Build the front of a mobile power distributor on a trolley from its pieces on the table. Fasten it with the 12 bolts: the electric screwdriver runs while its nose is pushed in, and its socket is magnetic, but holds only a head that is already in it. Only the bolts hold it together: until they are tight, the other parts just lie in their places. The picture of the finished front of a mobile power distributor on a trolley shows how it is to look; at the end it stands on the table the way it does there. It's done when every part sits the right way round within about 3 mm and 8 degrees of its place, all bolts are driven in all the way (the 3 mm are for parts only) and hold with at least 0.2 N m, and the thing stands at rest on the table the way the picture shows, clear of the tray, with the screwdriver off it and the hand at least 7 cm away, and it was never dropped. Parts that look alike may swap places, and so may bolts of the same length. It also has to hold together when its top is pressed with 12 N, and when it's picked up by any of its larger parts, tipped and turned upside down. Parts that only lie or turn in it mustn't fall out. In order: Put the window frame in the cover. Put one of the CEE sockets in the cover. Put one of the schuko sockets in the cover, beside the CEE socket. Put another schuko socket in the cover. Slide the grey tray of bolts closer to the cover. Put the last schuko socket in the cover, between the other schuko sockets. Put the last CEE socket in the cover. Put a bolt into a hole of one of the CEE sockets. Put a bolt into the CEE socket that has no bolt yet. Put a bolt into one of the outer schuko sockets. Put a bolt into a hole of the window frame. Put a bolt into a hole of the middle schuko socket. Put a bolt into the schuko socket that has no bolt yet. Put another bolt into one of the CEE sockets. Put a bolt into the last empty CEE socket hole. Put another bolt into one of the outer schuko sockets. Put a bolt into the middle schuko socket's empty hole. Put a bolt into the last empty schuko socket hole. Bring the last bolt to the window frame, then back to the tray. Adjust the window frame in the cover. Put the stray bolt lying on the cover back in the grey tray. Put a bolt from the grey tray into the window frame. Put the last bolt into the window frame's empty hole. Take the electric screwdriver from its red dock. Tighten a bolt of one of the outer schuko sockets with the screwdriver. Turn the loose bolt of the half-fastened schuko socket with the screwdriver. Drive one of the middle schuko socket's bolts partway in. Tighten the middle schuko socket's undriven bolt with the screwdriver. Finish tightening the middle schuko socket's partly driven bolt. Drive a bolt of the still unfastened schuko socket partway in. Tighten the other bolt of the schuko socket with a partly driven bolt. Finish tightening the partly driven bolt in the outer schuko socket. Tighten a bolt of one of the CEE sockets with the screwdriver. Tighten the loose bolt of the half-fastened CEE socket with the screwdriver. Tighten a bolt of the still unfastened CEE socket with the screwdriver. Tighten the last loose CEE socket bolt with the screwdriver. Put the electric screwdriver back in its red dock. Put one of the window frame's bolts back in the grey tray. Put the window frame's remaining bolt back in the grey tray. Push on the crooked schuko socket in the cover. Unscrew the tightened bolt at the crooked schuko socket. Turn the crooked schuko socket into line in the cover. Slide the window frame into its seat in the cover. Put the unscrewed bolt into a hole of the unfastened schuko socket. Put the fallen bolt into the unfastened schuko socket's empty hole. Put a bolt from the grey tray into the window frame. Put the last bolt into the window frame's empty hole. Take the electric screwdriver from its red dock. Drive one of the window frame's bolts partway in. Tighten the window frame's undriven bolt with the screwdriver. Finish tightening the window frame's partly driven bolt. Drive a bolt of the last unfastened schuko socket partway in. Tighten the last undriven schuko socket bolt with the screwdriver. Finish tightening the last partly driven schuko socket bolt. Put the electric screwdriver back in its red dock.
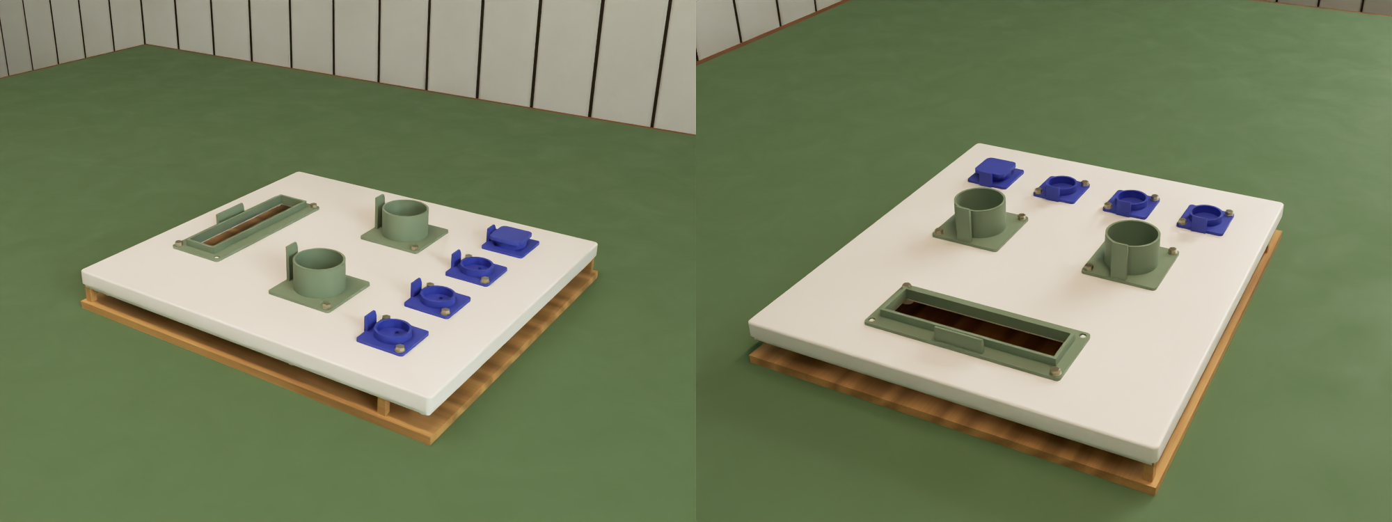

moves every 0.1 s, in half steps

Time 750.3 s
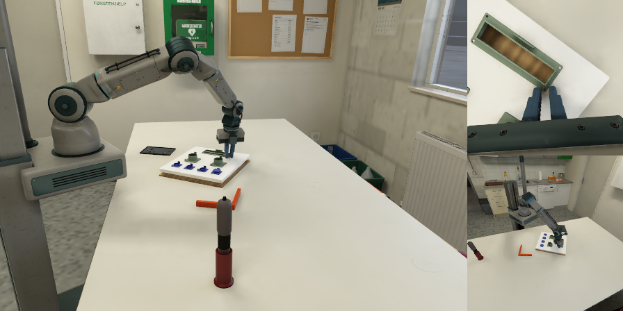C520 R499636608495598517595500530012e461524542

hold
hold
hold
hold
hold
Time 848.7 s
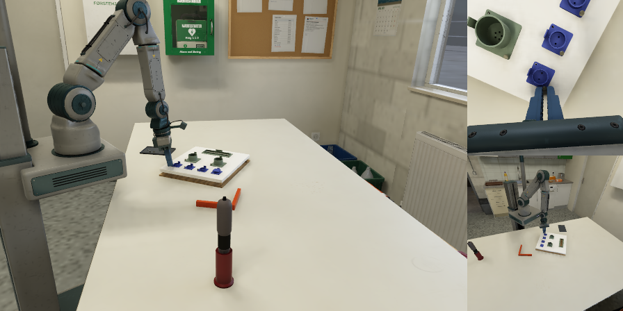C520 R441635580516599502513500401006e415490577

hold
hold
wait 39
R500502500
hold
R499504501
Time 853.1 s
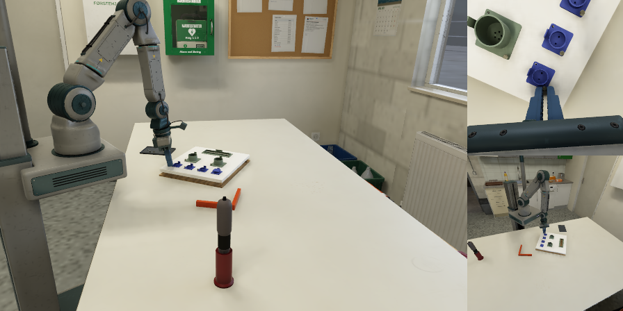C520 R441635580516599502513500401006e415491577

hold
R500504500
R503504500
hold
hold
R501504501
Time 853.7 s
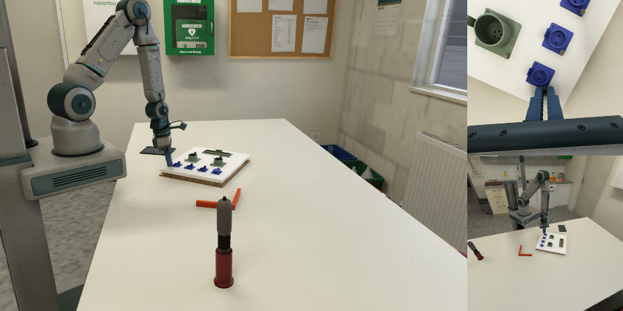C520 R441635580516599502513500401006e415491577

hold
hold
hold
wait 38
R501502501500500500514
R501502501500500500506
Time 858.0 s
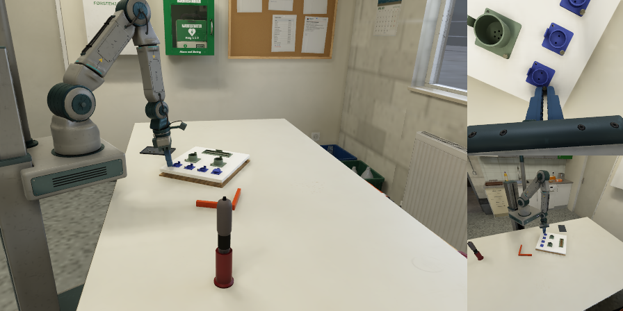C520 R441635580516599502513500401006e415491577

hold
hold
hold
hold
hold
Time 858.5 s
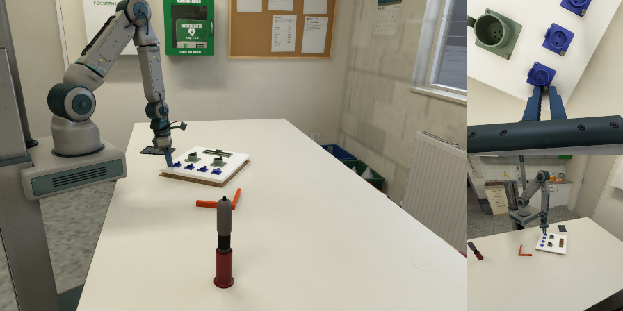C520 R441636580516599502513500401012e415491577

hold
hold
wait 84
R500498500
hold
R499494499
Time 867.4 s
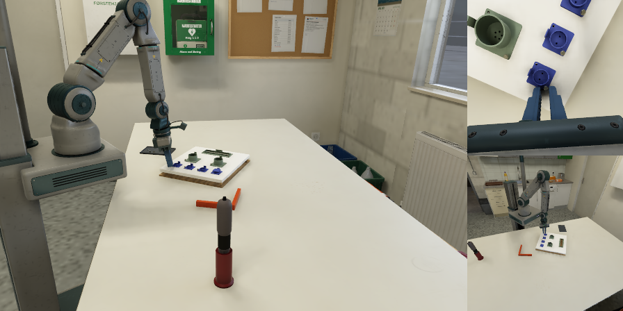C520 R441635580516599502513500401012e415491577

R500490497
R500484500500498500500
R497478503499494501500
R488476514497486506500
R479478525495474513500
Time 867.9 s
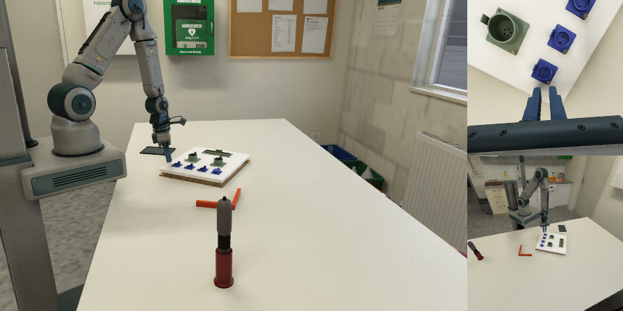C520 R439630582513599502520499402012e412487574

R467486538494458520500
R459494546491446525500
R453500552486436526500
R450504555483432526500
R447506555479432525500e529534520
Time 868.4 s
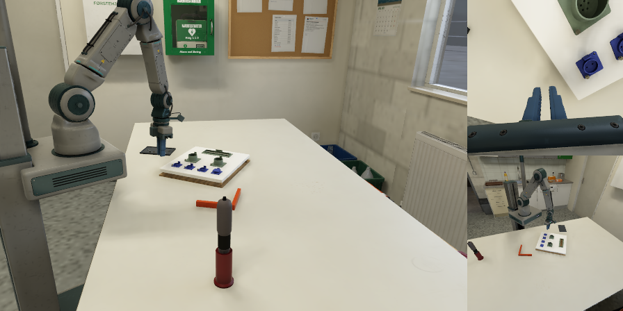C520 R427630594493599491567498426012e419488569

R447506552476432522500
R448504553474432519500
R451504556471432516500
R454506556470432512500
R457506553470432509500
